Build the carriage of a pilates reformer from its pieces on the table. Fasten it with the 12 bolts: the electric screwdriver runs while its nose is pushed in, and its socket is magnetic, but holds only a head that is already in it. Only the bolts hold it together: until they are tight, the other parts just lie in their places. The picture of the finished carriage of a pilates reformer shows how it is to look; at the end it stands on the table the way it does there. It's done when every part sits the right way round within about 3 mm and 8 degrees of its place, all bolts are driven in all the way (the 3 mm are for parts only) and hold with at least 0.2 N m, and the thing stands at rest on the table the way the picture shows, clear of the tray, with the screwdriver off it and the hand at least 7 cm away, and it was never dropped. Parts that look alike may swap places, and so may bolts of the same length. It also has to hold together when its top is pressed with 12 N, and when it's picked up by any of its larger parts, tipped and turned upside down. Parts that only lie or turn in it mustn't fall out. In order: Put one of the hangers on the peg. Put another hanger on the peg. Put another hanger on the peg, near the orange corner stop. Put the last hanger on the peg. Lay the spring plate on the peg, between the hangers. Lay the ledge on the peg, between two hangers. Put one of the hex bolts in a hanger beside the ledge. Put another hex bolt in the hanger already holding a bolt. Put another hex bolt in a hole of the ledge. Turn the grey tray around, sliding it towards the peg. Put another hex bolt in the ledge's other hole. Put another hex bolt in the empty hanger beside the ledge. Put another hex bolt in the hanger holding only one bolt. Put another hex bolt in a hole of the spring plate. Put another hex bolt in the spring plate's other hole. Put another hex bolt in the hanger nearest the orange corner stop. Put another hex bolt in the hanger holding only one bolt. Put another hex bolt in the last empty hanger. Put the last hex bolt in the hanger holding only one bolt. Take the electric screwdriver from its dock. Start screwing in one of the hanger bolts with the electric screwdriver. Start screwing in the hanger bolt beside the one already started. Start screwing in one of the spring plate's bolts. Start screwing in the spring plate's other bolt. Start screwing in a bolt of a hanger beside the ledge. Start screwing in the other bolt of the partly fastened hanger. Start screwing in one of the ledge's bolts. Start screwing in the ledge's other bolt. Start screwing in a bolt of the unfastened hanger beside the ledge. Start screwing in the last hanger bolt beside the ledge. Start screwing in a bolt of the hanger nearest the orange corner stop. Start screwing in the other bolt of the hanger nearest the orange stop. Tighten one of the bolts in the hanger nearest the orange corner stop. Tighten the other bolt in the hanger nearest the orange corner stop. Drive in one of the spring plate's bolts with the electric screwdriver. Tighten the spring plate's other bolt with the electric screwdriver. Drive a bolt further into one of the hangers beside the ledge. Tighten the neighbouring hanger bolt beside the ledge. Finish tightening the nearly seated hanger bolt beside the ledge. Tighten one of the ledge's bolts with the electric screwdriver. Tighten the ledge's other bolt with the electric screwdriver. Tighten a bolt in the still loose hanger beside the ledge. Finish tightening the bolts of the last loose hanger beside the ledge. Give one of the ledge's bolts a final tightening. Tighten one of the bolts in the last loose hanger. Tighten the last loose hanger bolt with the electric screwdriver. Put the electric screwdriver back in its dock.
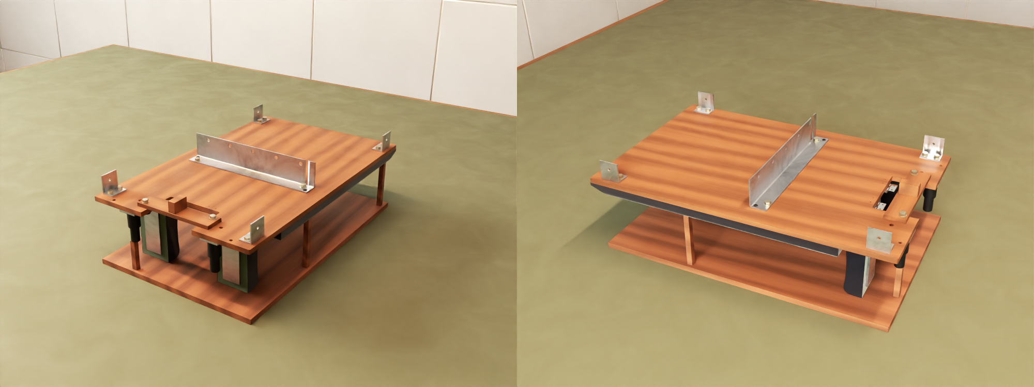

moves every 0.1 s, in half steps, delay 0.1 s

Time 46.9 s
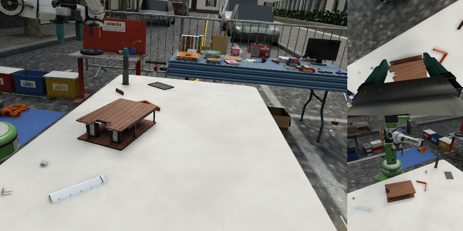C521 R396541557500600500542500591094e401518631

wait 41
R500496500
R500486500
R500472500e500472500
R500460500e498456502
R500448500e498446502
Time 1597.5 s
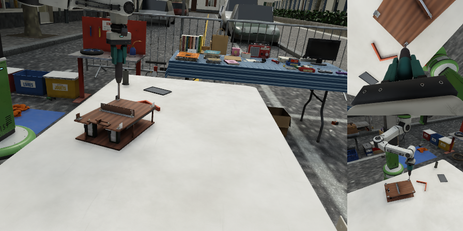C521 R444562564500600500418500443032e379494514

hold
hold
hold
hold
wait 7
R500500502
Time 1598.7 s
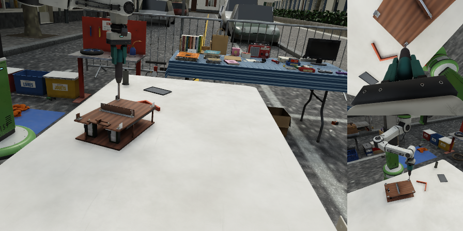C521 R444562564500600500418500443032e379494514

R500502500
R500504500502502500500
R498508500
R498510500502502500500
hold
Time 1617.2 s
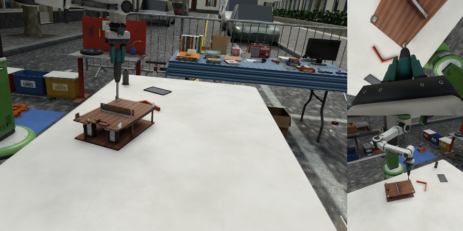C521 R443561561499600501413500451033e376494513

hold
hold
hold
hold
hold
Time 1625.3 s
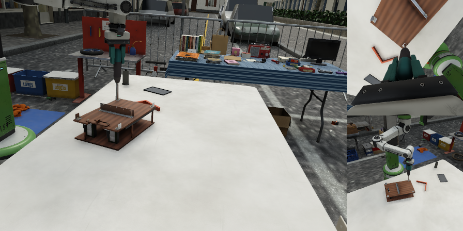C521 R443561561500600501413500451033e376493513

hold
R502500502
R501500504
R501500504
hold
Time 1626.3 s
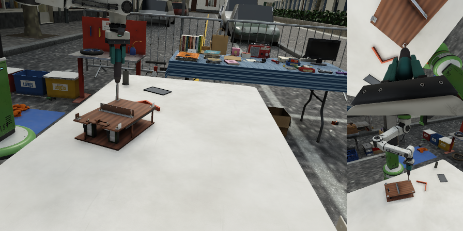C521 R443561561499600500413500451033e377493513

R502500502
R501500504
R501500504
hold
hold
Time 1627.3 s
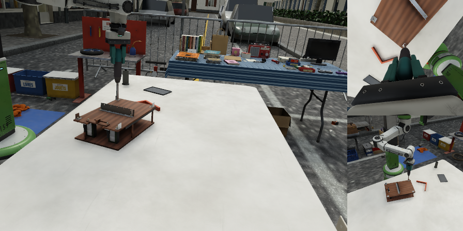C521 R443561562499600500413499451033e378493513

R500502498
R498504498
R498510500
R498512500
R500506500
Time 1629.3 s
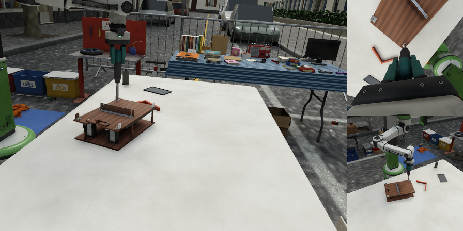C521 R443561561499600500413500451033e377493513

R500502498
R500508498
R498512500
hold
hold
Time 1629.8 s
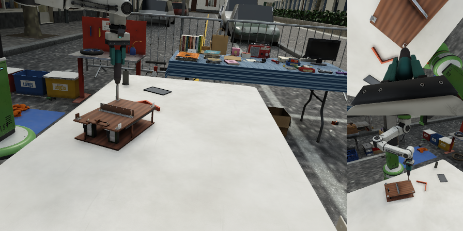C521 R443562561499600501413500451033e377494513

hold
R500504500
R500498500
R500492502
R498496502
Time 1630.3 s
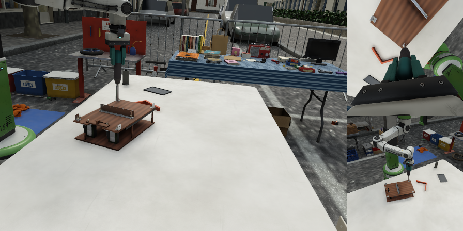C521 R443562561499600501413500451033e377494513

R498500500
R498504500
R498510500
hold
hold
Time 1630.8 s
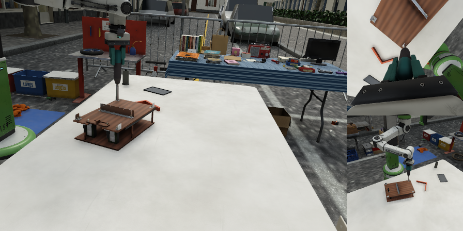C521 R443562561500600501413500451033e376494513

hold
R500502502
R498496502
R498492502
hold
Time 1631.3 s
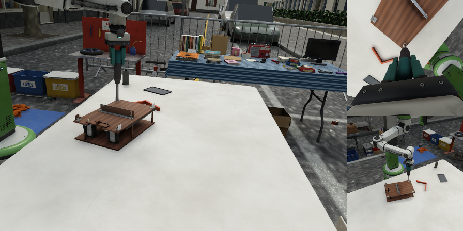C521 R443562561500600500413500451033e376494513

hold
hold
R500498500
hold
hold
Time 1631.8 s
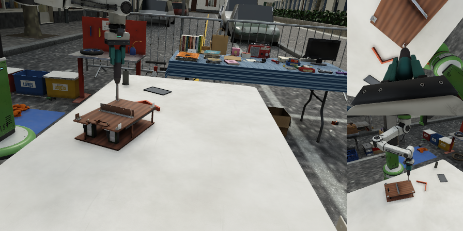C521 R443562561500600500413500451033e376493513

hold
hold
hold
hold
hold
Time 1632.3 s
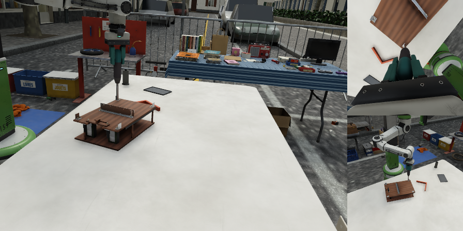C521 R443562561500600500413500451033e376493513

hold
R500502500
R502506500
R502510500
R500510500
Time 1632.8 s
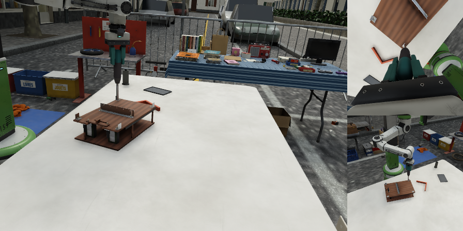C521 R443562561500600501413500451033e377494513

hold
hold
hold
R500500500
R500492500
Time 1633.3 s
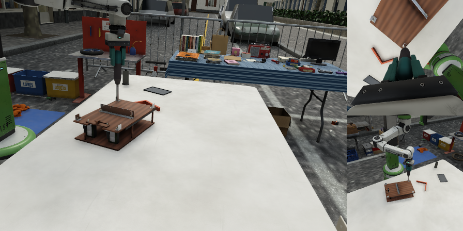C521 R443563561500600501413500451033e377494513

R500492500
hold
hold
hold
hold
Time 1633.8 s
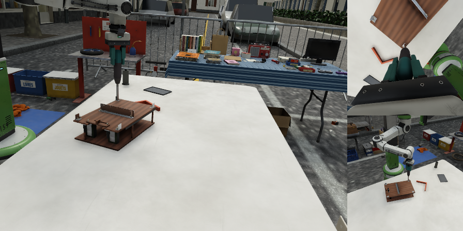C521 R443562561500600501413500451033e377494513

hold
R500498502
hold
hold
hold
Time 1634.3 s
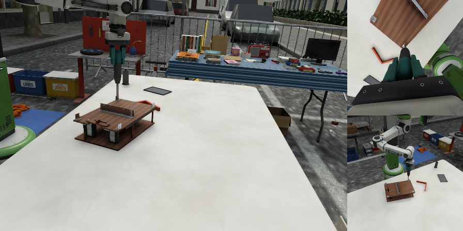C521 R443562561500600500413500451033e377493513

hold
hold
hold
hold
hold
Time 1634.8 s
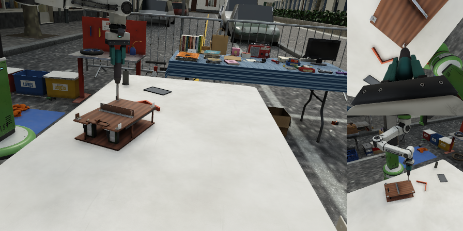C521 R443562561500600500413500451033e377493513

hold
R500500500
R500504500
R500510500
R500512500
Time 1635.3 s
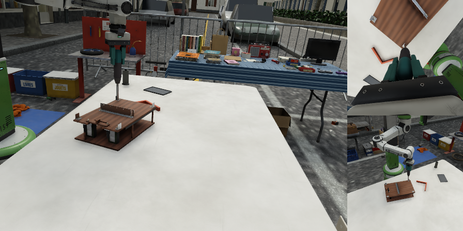C521 R443562561499600501413500451033e377493513

hold
R500500502
R500492502
R500492502
Re500506502
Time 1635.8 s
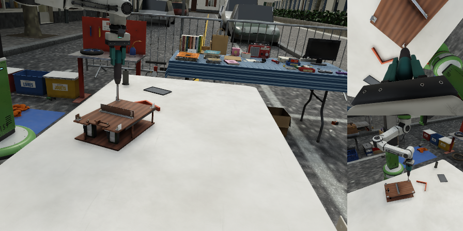C521 R444562561499600500413500451033e377494513

hold
hold
hold
hold
R500498500502500500500
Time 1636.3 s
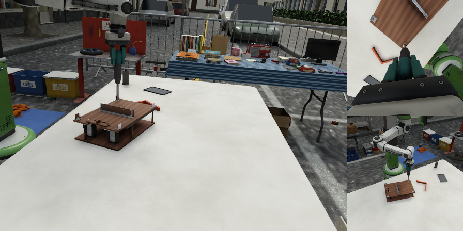C521 R444562561499600500413500451033e377494513

hold
hold
hold
hold
hold
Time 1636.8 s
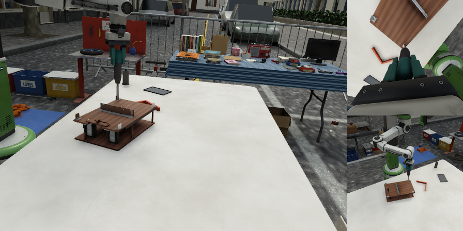C521 R444562560499600501413500451033e377494513

hold
hold
R500500500
R500502500
R498508500
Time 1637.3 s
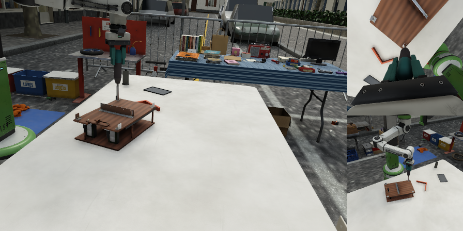C521 R444562560499600501413500451033e377494513

R498512500
hold
R500502500
R500494500
R500490500
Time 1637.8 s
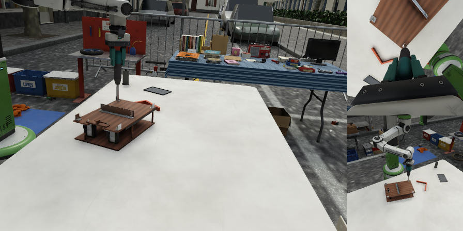C521 R444563560499600501413500451033e376495513

hold
hold
R500494500
hold
R500496500
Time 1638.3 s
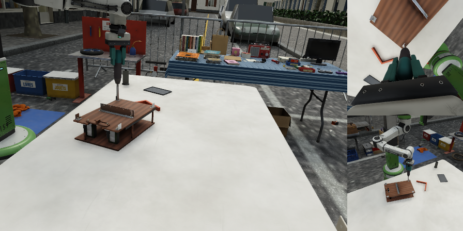C521 R444562560499600501413500451033e376494513

hold
hold
hold
hold
hold
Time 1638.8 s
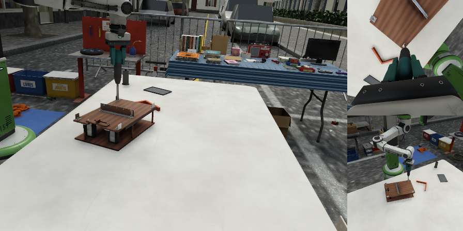C521 R444562560499600501413500451033e376494513

hold
hold
R498498502
R498500502
R498502500
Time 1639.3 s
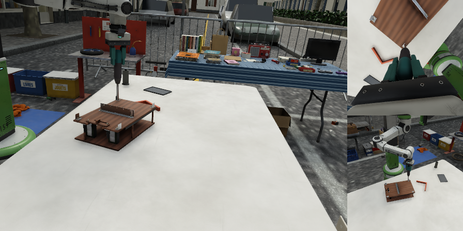C521 R444562560499600501413500451033e376494513

R500506500
R500512500
R500512500
hold
R498498500
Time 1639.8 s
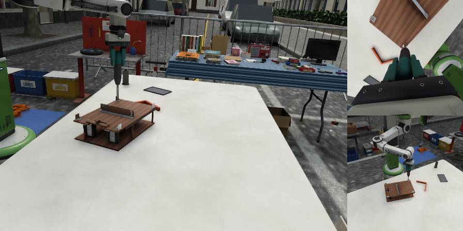C521 R444563560499600501413500451033e376495513

R498492502
R500492502
hold
R500496500
hold
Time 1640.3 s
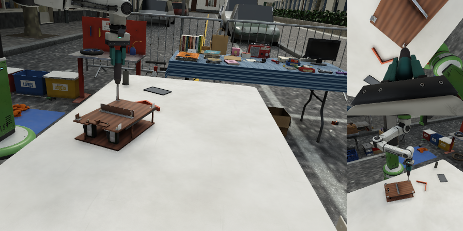C521 R444562560499600501413500451033e376494513

hold
hold
R500498502
hold
hold
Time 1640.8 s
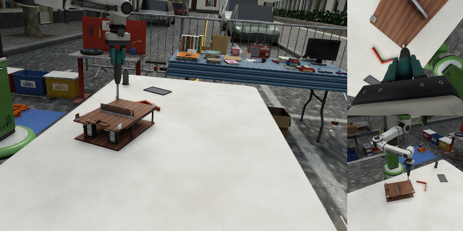C521 R444562560499600501413500451033e376494513

hold
hold
hold
hold
R500500500
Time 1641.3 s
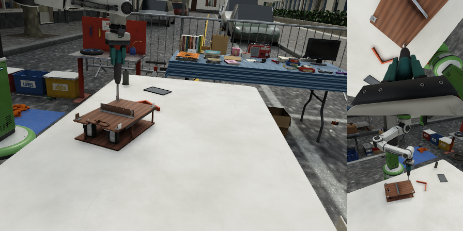C521 R444562560499600501413500451033e377494513

R500502500
R500506500
R500510500
R500512500
hold
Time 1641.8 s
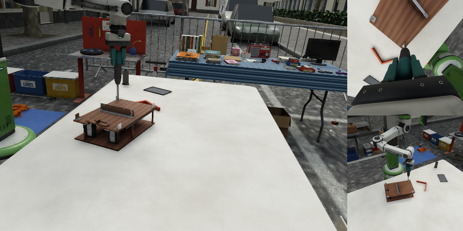C521 R444562560499600501413500451033e377494513

R500502500
R498494498
R498494500
R500498500
R500498500
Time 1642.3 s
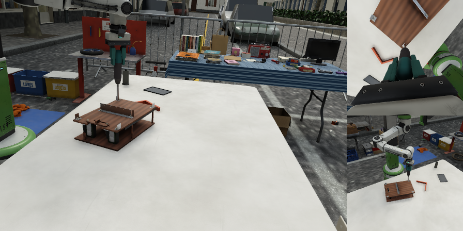C521 R444562560499600501413500451033e377494513

hold
hold
hold
hold
hold
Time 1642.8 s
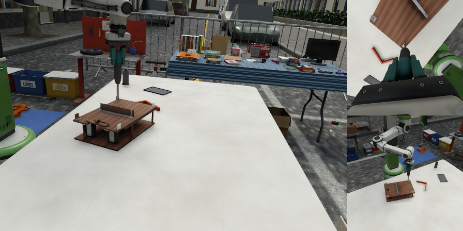C521 R444562560499600501413500451033e376494513

hold
hold
hold
hold
hold
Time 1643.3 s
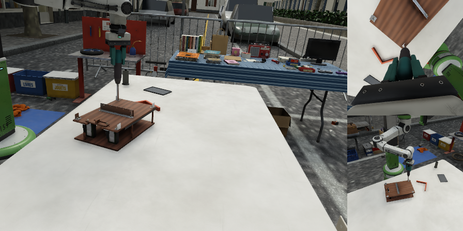C521 R444562560499600501413500451033e376494513

hold
hold
R500502500
R500508500
R500510500
